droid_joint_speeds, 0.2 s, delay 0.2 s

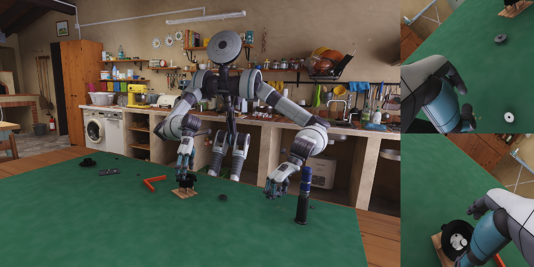R joints 69 14 -55 95 19 -84 46, 757 100 112, 1 0 -100, 98 19 1, 116, tips 21 -10 153, 34 126 155, 9 126 155. L joints 35 61 -16 91 78 -55 -27, 673 516 44, 0 0 -100, -86 51 0, 11, tips 24 -36 133, 26 -81 136, 8 -54 93. Torso joints 480. Base. Camera 1669 665 531, -86 -46 -21, -48 88 2

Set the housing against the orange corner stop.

[-0.01, 0.00, 0.00, -0.01, -0.01, 0.02, 0.00, 0.02, 0.000, 0.000, 0.000, 0.000, 0.000, 0.000, 0.000, 0.000, 0.000, 0.00, 0.00, 0.00, 0.00, 0.00, 0.00, 0.00, 0.90, 0.000, 0.000, 0.000, 0.000, 0.000, 0.000, 0.000, 0.000, 0.000, 0.000, 0.000, 0.000, 0.00]
